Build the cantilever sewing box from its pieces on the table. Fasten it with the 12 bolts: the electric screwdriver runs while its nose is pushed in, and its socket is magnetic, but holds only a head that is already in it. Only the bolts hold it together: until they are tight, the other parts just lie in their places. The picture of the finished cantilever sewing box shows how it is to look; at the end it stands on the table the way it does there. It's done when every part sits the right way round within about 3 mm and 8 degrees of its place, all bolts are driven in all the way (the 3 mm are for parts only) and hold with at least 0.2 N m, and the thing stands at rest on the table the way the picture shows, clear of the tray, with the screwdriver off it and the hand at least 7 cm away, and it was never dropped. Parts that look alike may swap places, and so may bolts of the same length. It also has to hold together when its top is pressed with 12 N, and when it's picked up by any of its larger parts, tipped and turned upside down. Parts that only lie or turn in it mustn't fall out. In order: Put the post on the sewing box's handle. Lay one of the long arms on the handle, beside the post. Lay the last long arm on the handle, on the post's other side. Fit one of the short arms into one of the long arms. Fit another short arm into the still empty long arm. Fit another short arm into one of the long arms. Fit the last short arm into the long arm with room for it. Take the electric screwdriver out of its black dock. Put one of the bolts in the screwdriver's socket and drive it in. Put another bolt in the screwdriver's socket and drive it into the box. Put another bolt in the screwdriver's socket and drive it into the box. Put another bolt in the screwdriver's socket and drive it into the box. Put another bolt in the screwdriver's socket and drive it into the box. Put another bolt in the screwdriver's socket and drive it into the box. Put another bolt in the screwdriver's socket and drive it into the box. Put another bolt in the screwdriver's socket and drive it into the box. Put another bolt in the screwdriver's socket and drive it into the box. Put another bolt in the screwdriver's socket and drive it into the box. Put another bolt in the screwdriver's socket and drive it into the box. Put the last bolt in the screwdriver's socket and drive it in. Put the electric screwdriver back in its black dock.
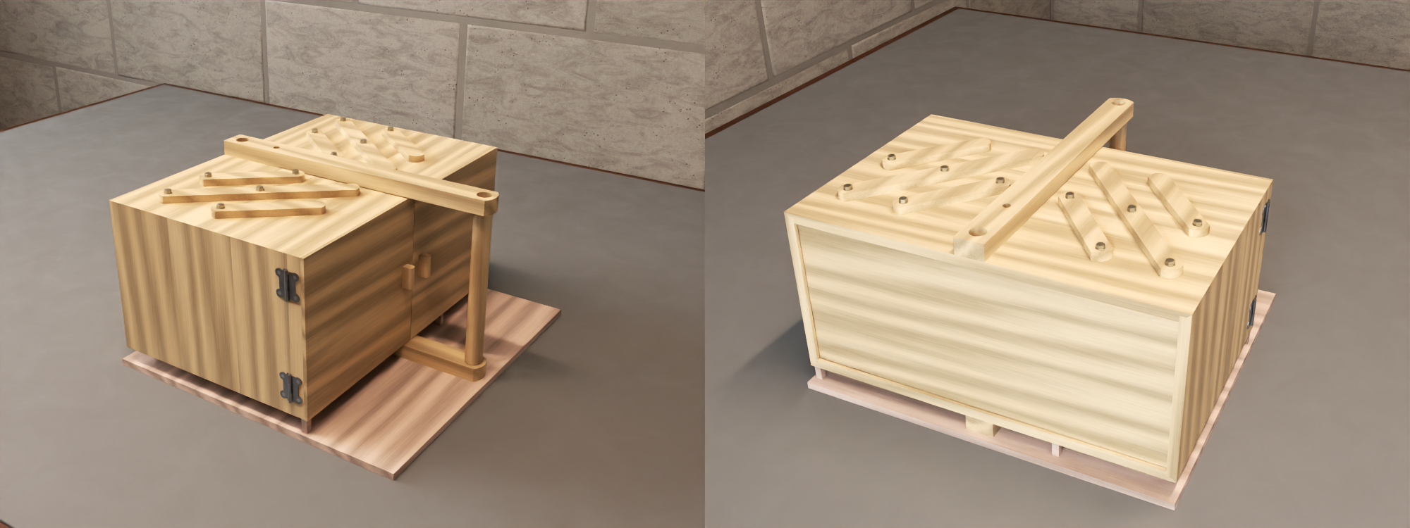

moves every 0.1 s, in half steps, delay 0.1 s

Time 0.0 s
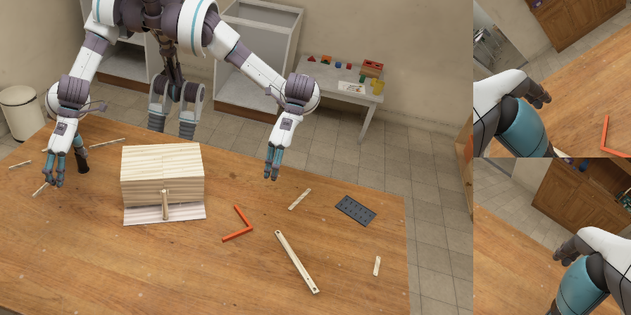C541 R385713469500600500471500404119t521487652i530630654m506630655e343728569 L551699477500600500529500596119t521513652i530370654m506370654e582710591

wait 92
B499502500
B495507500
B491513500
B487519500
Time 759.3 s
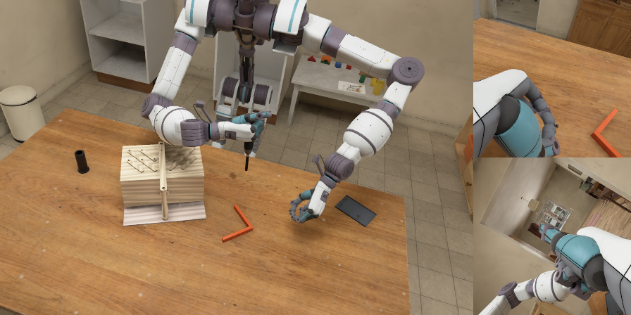C541 R543675506575490565565496424000t585617599i532546577m507544571e435729584 L574760475432572510497484599000t524450632i528435635m509446582e678659568

R546488486498494501500 L469482501505504517500
R544490487499496502500 L475486501505502515500
R542488487499496502500e525480471 L478486503505502515500
R540490488499496502500 L478484503505504515500
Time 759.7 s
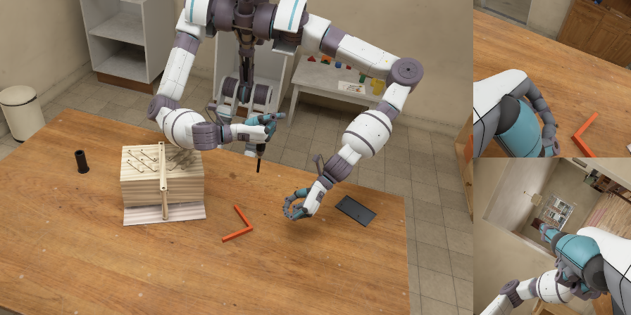C541 R552673503572490569569496428000t585617599i532546577m507544571e443726577 L568756475424563514501480598000t524450632i528435635m509446582e676659565

R540492488498494501500 L476484505505504517500
R541492485498494501500 L474480504504504520500
R543494485498494501500 L476482503504504520500
R541494485499494502500 L477480501503504522500
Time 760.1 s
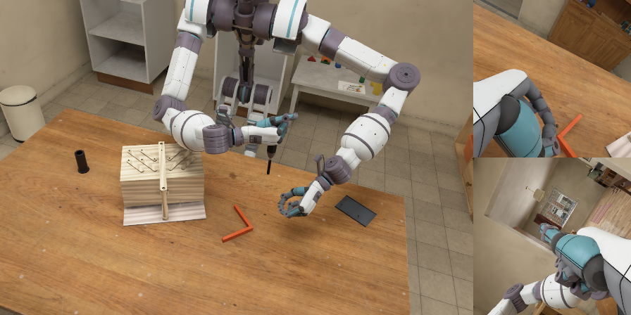C541 R560671500569490572572495431000t585617599i532546577m507544571e450722572 L562752476417553518507477597000t524450632i528435635m509446582e676665567

R538496488499494502500e521474473 L477476501503502524500i500502499
R533500490e507472475 L476476505502502529500
R525502492498498501500e500474479 L476474505503504530500
R515502495 L482478503501502529500
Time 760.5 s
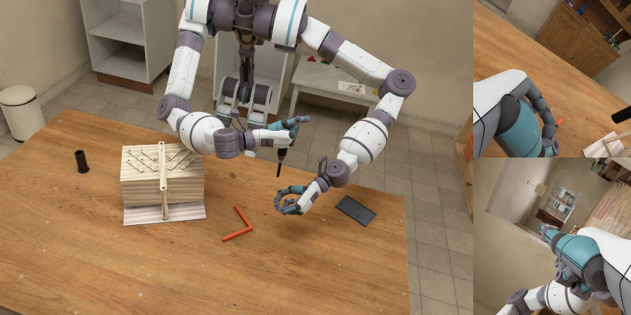C541 R568671498566491575575496434000t585617599i532546577m507544571e456718567 L557747477410538521513477596000t524450632i528435635m509446582e676674570

R508504498 L484476501498502528500
R502506499 L485480505498500528500e489574533
L489480505499500530500e484592545
L494484508497498532500e478600553
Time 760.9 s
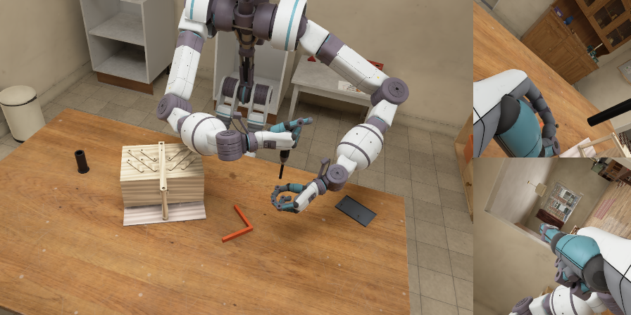C541 R569672497566491575575495434000t585617599i532546577m507544571e456716565 L554741477405520522519481596000t524450632i528435635m509446582e674685575

L498480507496496535500e470606559
R500498500498498501500 L501478510495494537500e460614569
L506484513493492538500e452620575
L509486514490490536500e441620579
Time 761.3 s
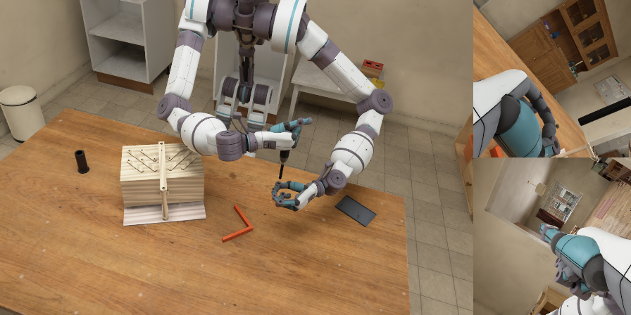C541 R569672497565491575575495434000t585617599i532546577m507544571e456716565 L554736478402497519519489597000t524450632i528435635m509446582e669706586

L510488514490488535500
L510484514489488533500e428604572
L508484512492490528500t500499500i500502499e432586558
L504486511494492521500e445564544
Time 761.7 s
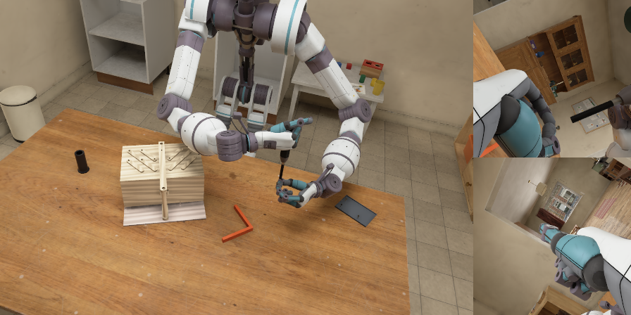C541 R569672497565491575575495434000t585617599i532546577m507544571e457716565 L557732481404477512512500599000t525449632i528435635m509446582e657727601

L500482506496496514500e462536526
L499492504e476522516
L500494500
hold
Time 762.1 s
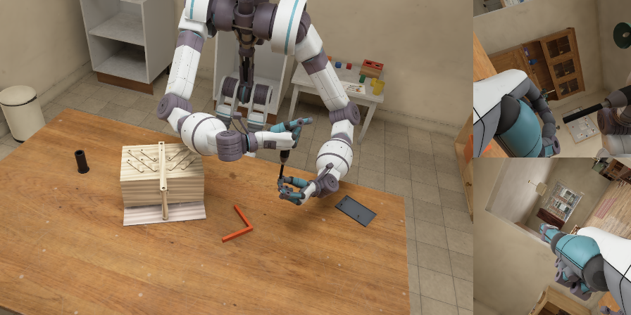C541 R569672497565491575575495434000t585617599i532546577m507544571e457716565 L558729482405470510510503599000t525449632i528435635m509446582e649736608

hold
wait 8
R499496502 L500502500
R499492502 L500506500499500498500e493508504
R489488505500502500500 L502510501500500494500t500500501i500499500m500500503
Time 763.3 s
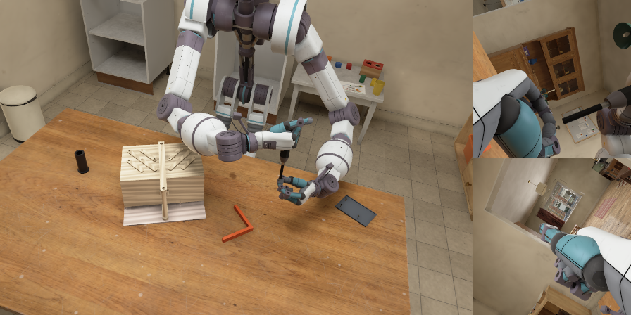C541 R569672497565491575575495434000t585617599i532546577m507544571e457716565 L558729482405469510510503599000t525449632i528435635m509446582e649736608

R474486510500506500500 L507512502498500488500t500502501i500498500m500502505e506498505
R453486517499510502500e444512523 L511510501496500480500t500504501i500496500m500502505e515488502
R430490526499514502500 L513512502494502473500t500505501i500496500m500500506e525478499
R414494533498516501500 L517510501494502466500i499496501m500498505e534470496
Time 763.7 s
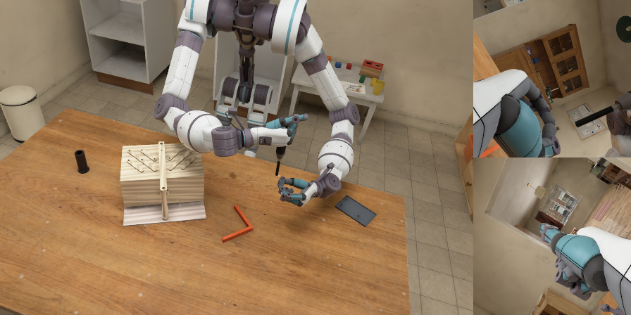C541 R565670499568491573573496431000t585617599i532546577m507544571e451718568 L559732482403477510510503599000t524451633i528433635m509447587e650736609

R404500536498520501500e405530565 L519510500493502462500e534468496
R399504539500520500500 L521510502493502462500m499499502e540462494
R395506539500520500500 L521506502492504461500
R395510540500520500500e409522584 L521506502492504461500m500500501
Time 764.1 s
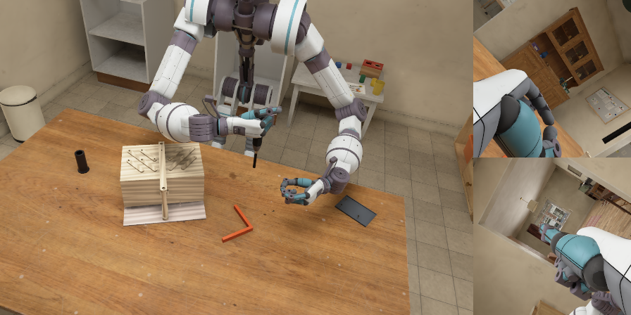C541 R546669506578491563562496422000t585617599i532546577m507544571e432724580 L562735482401502512512505599000t524454633i527429636m509445592e657730608

R395504539498520499500 L518506499492502461500m500500501
R395502539498520501500 L517508501492502461500
R397504538500520500500e421508589 L517508501494502460500
R397506538500520500500 L517506501495502462500
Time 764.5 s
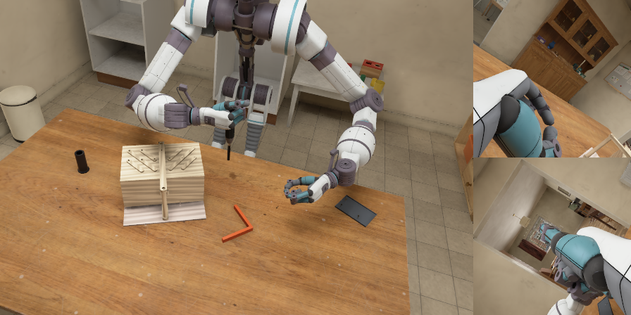C541 R525671513586491550550495413000t585617599i532546577m507544571e414728599 L567738482406530513516507598000t524454633i527429636m508446593e669714603

R396510536498520501500 L517508501493502462500
R394508535498520501500e436496599 L517508501492504461500
R394506537500520500500 L515508502492504461500
R395506539500518500500 L515510502494502460500
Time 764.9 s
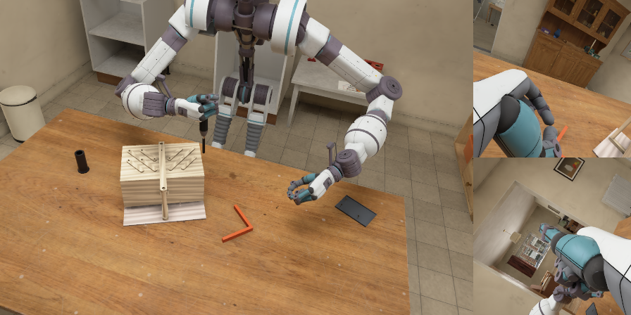C541 R503672520593491535535495407000t585617599i532546577m507544571e399728619 L571741482417555513519507598000t524454633i527429636m508446593e680692596

R395506540500518500500 L514512504494502460500
R395504541498520501500e455482606 L517508501492502461500
R395504541498520501500 L516508504493504462500
R397504540500520500500 L516510504493504462500
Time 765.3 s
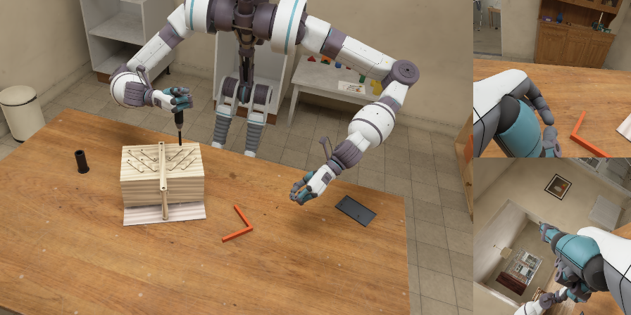C541 R482673528597491521521495402000t585617599i532546577m507544571e388726641 L574744482436576510523506597000t524454633i527429636m508446593e684670586

R399504537500520500500 L513512502492502461500
R404504536500518500500e479480594 L513512500492502459500
R413504531498516501500 L513512500494502460500
R428504524498514501500 L513512502494502460500
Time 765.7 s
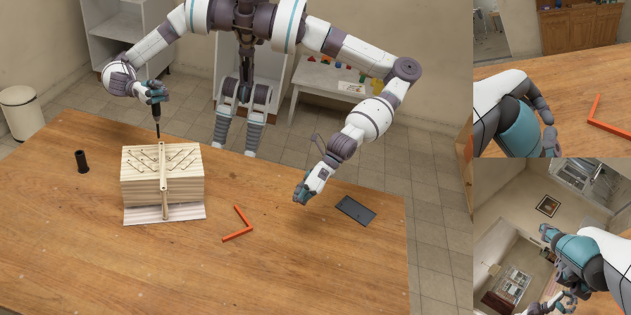C541 R461674535599491506506495400000t585617599i532546577m507544571e382721663 L578747483459591507526504597000t524454633i527429636m508446593e684668585

R451502517500510500500 L515514502492502461500
R472502511 L513514502493504462500
L511514503494502466500
L507510502496502472500
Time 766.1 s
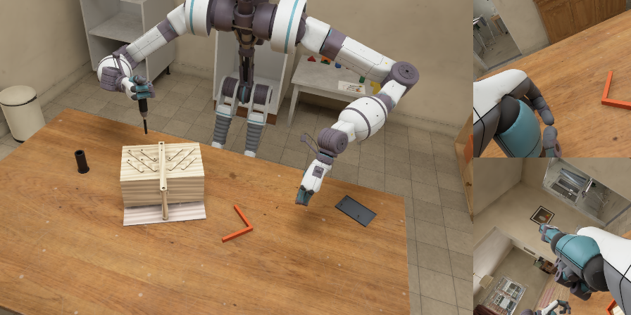C541 R450675539600491498498495400000t585617599i532546577m507544571e382719673 L583750483484599502528502596000t524454633i527429636m508446593e682673583

L505508503498502480500
L502504501498502488500
hold
L501500502499500498500
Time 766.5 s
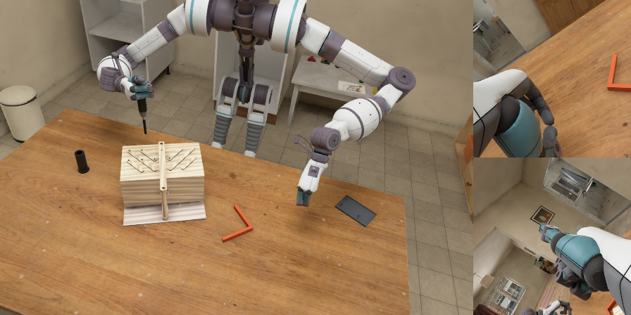C541 R450675539600490499498495400000t585617599i532546577m507544571e382720673 L584752483499600500529500596000t524454633i527429636m508446593e681677582

hold
hold
hold
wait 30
L499504502500494500500
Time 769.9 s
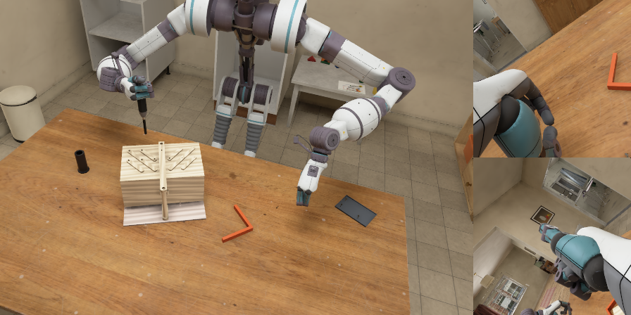C541 R450675539600490499498495400000t585617599i532546577m507544571e382720673 L584752484500600500529500596000t524454633i527429636m508446593e680677582

L494510508500488500500
L491520517499478502500
L487528525499470502500
L483536534497460503500
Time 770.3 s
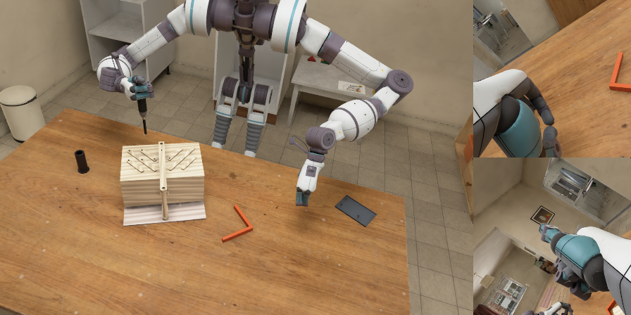C541 R450675539600490499498495400000t585617599i532546577m507544571e382720673 L583755486499600500518501598000t524454633i527429636m508446593e680680582

L479540540497450503500
L478544544497446505500
L476544545497444505500
L476546545495444504500
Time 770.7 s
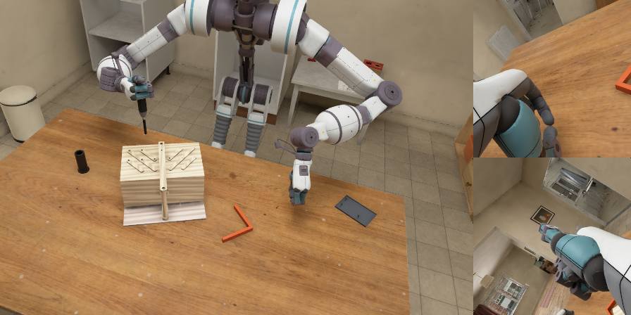C541 R450675539600490499498495400000t585617599i532546577m507544571e382720673 L579763494495600497484502599000t524454633i527429636m508446593e675695586

L474548544496446501500
L475548541496448501500e435596520
L478546536499452502500
L484540530499462502500
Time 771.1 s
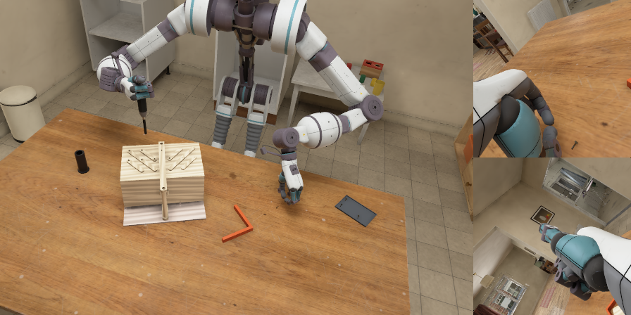C541 R450675539600490499498495400000t585617599i532546577m507544571e382720673 L574772502494599492448504585000t524454633i527429636m508446593e664716591

L489536524500472500500
L493524512499484498500
L495516506499492498500
L499508502
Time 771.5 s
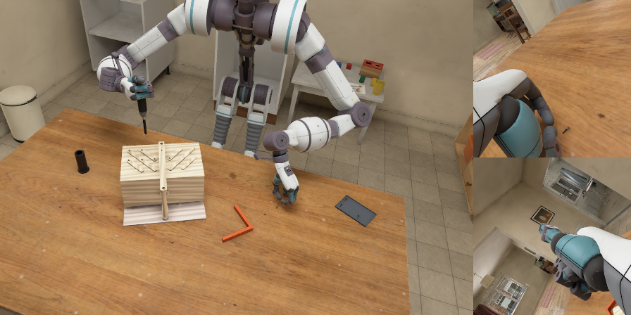C541 R450675539600490499498495400000t585617599i532546577m507544571e382720673 L572778506494599491434503575000t524454633i527429636m508446593e655726594

hold
L500500500500500500500
L500500500
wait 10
L499502498
L496508495500502500500
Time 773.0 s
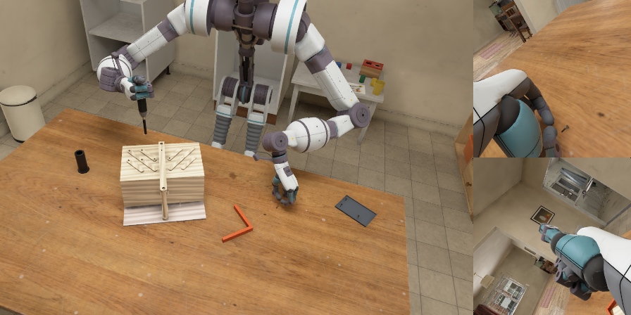C541 R450675539600490499498495400000t585617599i532546577m507544571e382720673 L572779506495599490433504574000t524454633i527429636m508446593e654727595

L493512490500504500500
L492516488500506500500
L492518488500506500500
L495520489500506500500
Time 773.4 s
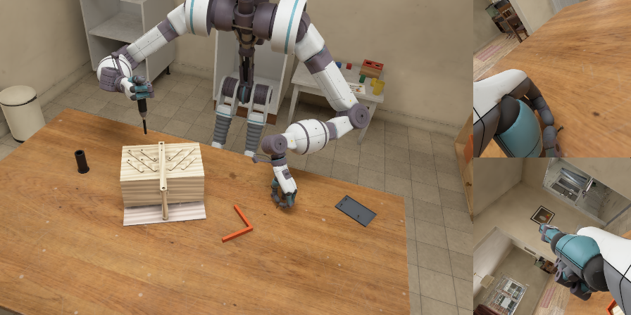C541 R450675539600490499498495400000t585617599i532546577m507544571e382720673 L571782504495599491436504577000t524454633i527429636m508446593e653728594

L496518493
L499514496
L500510500
L501506502
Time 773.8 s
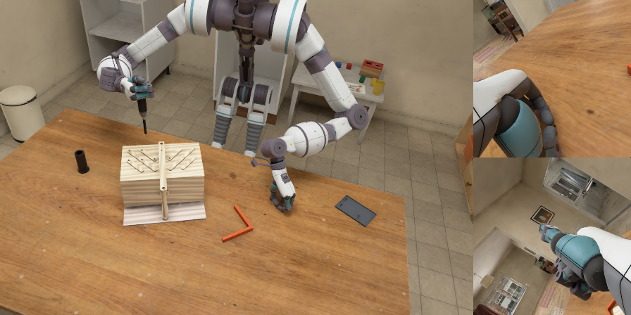C541 R450675539600490499498495400000t585617599i532546577m507544571e382720673 L570785503494599491437504578000t524454633i527429636m508446593e652729594

L498504501
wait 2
Li500501500
hold
Lt499499501
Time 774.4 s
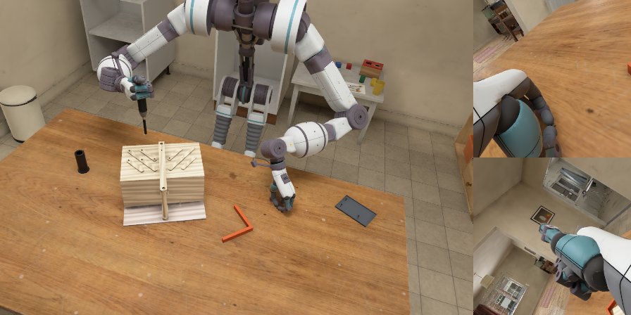C541 R450675539600490499498495400000t585617599i532546577m507544571e382720673 L570786503494599491437504578000t524454633i527429636m508446593e652729594

hold
L500504500i500502500
Lt500496500i500505500
Li501505500
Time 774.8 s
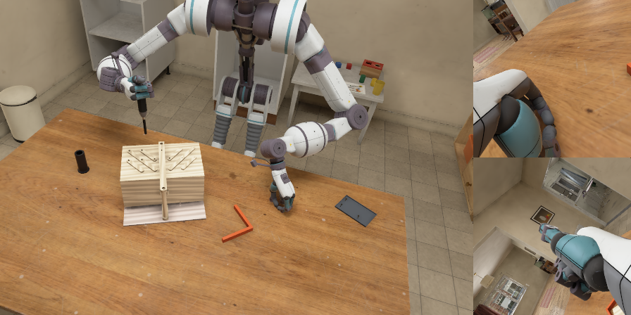C541 R449675539600490499498495400000t585617599i532546577m507544571e382720673 L570786503494599491437504578000t524453633i527430636m508446593e652729594

Lt501496500
Lt501499499i501502499
Lt501498498i501504498m500500497
Lm500501496
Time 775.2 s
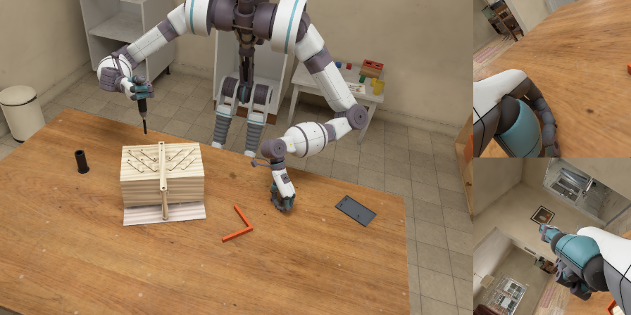C541 R450675539600490499498495400000t585617599i532546577m507544571e382720673 L570786503494599491437504578000t524450633i528434636m508446593e652729594

L500500500i500503499
L500496500m500500496e505496494
L501490502m500500496
L501484502m500500496
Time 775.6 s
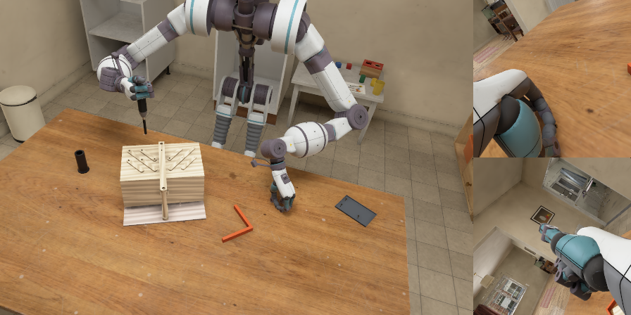C541 R450675539600490499498495400000t585617599i532546577m507544571e382720673 L570786503494599491437504578000t524451632i528435635m508446589e652729594

L499480502m500500496
L499480502
L500486500m500499498
hold
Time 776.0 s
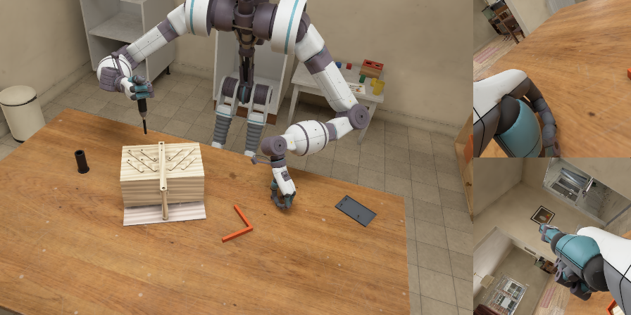C541 R450675539600490499498495400000t585617599i532546577m507544571e382720673 L570782503494599491437504578000t524451632i528435635m508446583e653728593

hold
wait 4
Lt500497499
R510498497501498502500 L498498499503500503500
R523498493501496502500 L494494494504502507500
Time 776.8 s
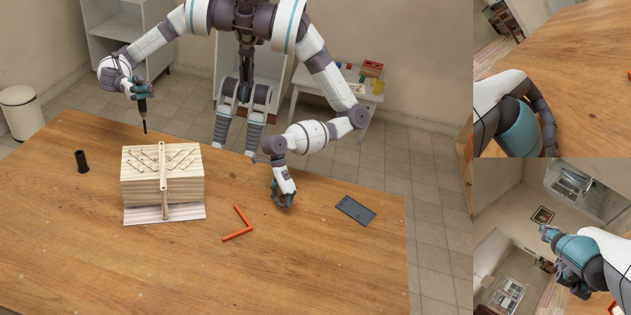C541 R450675539600490499498495400000t585617599i532546577m507544571e382720673 L570781503494599491437503578000t524451633i528435635m508445583e653728593

R545498484501492502500 L490488486510504512500
R563496474501488502500e499506442 L484484482516504518500
R582494467499484502500 L480480477518506524500
R593494461499480502500e510514403 L476478476519508528500e506486479
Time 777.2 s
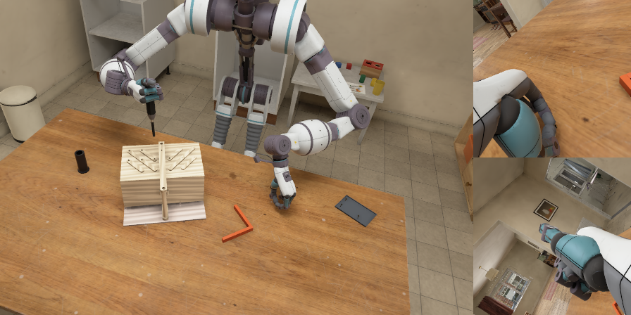C541 R460674535599490506506496400000t585617599i532546577m507544571e382721666 L567779501484599499439491579000t524451633i528435635m508445583e653728591

R603494460499478502500 L476474476518510532500
R605492461501480502500 L476470476519510534500
R608494463501480502500e530510394 L478468477515512535500
R608494465499480504500 L479468479511512536500
